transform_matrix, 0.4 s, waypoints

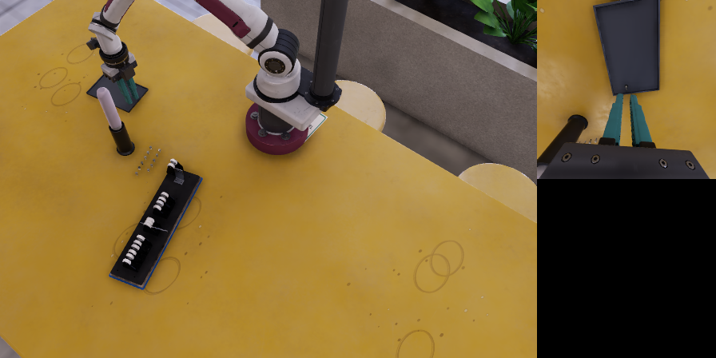R 183 -367 797, 0 6 -100, -100 5 0, 12. Camera 673 495 1875, -41 -32 -85, -62 79 0
matrix: -0.050 -0.999 0.003 0.183 -0.997 0.050 0.061 -0.367 -0.061 0.000 -0.998 0.797; gripper: 0.012

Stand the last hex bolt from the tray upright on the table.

matrix: -0.053 -0.999 0.004 0.185 -0.997 0.053 0.061 -0.384 -0.062 -0.001 -0.998 0.778
